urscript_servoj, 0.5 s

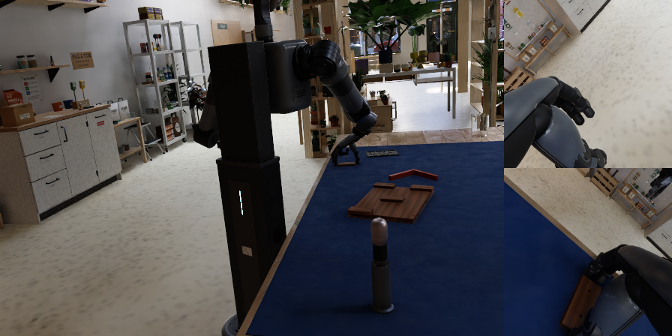R joints 42 8 -33 52 68 -83 -92, 542 -17 16, 0 1 -100, -48 88 1, 85, tips 17 -4 123, 28 97 125, 6 97 125, -13 40 66. L joints -18 20 13 111 -13 -93 82, 335 545 105, 0 -1 -100, 9 -100 1, 46, tips 17 -15 124, 26 -78 125, 6 -78 125, -13 -40 67. Torso joints 728. Base. Camera -1265 -1075 576, 71 65 -25, 65 -75 -11
servoj([0.7339, 0.1347, -0.5794, 0.9017, 1.1809, -1.4516, -1.6128]) # right
rq_move(30) # right
set_thumb([0.017, -0.004, 0.123]) # right
set_index([0.028, 0.097, 0.125]) # right
set_middle([0.006, 0.097, 0.125]) # right
set_ring([-0.013, 0.040, 0.066]) # right
servoj([-0.3083, 0.3461, 0.2235, 1.9365, -0.2351, -1.6271, 1.4375]) # left
rq_move(133) # left
set_thumb([0.017, -0.015, 0.124]) # left
set_index([0.026, -0.078, 0.125]) # left
set_middle([0.006, -0.078, 0.125]) # left
set_ring([-0.013, -0.040, 0.067]) # left
set_torso([0.728])
set_base([0.000, 0.000, 0.0000])

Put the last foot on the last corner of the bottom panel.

servoj([0.7345, 0.1357, -0.5800, 0.9010, 1.1793, -1.4517, -1.6117]) # right
rq_move(75) # right
set_thumb([0.016, 0.007, 0.124]) # right
set_index([0.027, 0.086, 0.125]) # right
set_middle([0.006, 0.090, 0.125]) # right
set_thumb([0.016, -0.015, 0.124]) # left
set_ring([-0.013, -0.040, 0.066]) # left
set_base([0.000, 0.000, 0.0006])
